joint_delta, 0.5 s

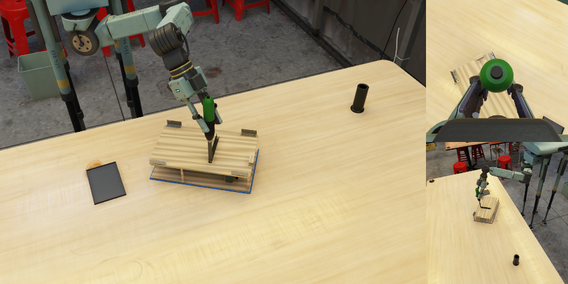R joints -65 107 77 86 100 84 127, 845 252 982, 47 28 -84, 51 -86 0, 30. Torso joints 564. Base. Camera 1669 -11 1713, -69 23 -68, 34 94 -3

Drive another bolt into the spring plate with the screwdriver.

R508504511501510510454471
